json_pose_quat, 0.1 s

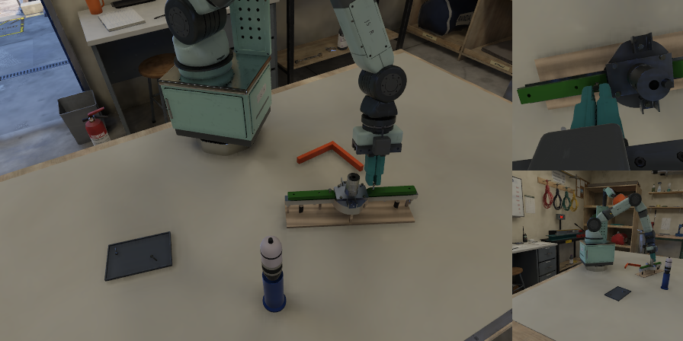R 184 459 98, 27 10 -96, 32 -95 -1, 6. Camera 799 422 670, -68 -28 -68, -32 94 -7
{"arm": {"position": [0.184, 0.459, 0.098], "rotation": [0.027, -0.976, -0.160, -0.144], "gripper": 0.006}}

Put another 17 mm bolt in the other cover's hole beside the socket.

{"arm": {"position": [0.184, 0.459, 0.097], "rotation": [0.027, -0.976, -0.160, -0.145], "gripper": 0.000}}
